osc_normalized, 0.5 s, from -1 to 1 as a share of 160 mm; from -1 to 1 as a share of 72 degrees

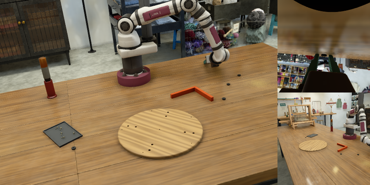R -11 420 13, -87 17 -47, -19 -98 0, 26. Camera 1395 -280 634, -88 19 -45, 25 96 -10

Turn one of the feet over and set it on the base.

[0.000, -0.004, 0.004, 0.000, 0.000, 0.000, 0.71]
